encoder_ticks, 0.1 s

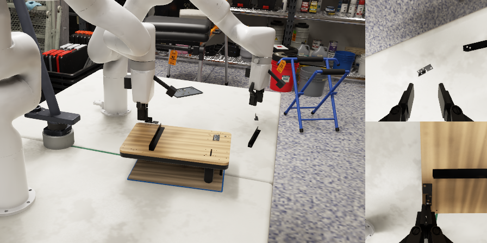R joints -6 6 67 131 -8 47 61, 278 56 134, 1 0 -100, 10 -100 0, 1. L joints 15 33 -35 102 24 52 -51, 611 476 88, 0 -1 -100, -36 -93 0, 45. Camera 670 -1010 610, -22 89 -40, 96 26 5
1980,2112,2814,3539,1959,2579,2742,1,2216,2425,1655,3210,2316,2639,1468,45

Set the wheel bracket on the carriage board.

1988,2125,2807,3540,1943,2574,2754,0,2216,2424,1655,3210,2317,2639,1468,45
